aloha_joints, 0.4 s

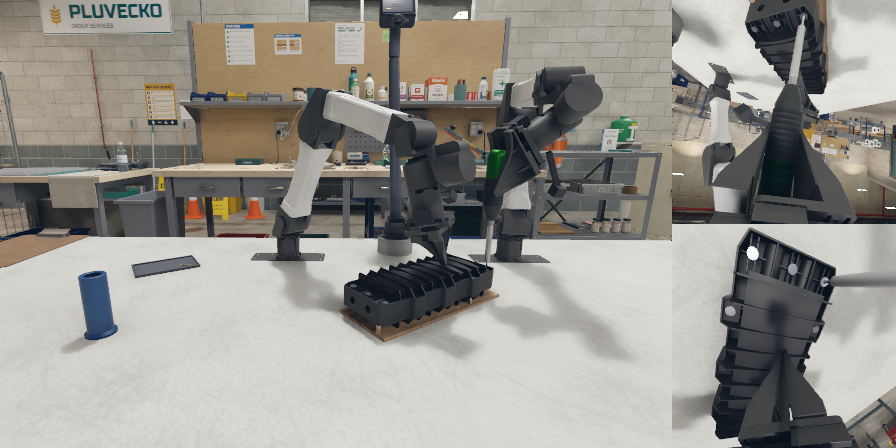R joints 45 27 80 58 87 72, 332 49 86, 14 21 -97, 42 87 25, 2. L joints 10 -12 102 69 38 -64, 306 147 219, 8 -82 -57, 99 11 -1, 35. Camera 1019 -143 312, -97 -3 -22, -3 100 0
[0.166, -0.207, 1.784, 1.200, 0.657, -1.113, 0.47, 0.794, 0.473, 1.403, 1.013, 1.519, 1.257, 0.03]

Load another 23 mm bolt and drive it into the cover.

[0.166, -0.207, 1.784, 1.200, 0.657, -1.113, 0.33, 0.794, 0.473, 1.403, 1.013, 1.519, 1.257, 0.03]
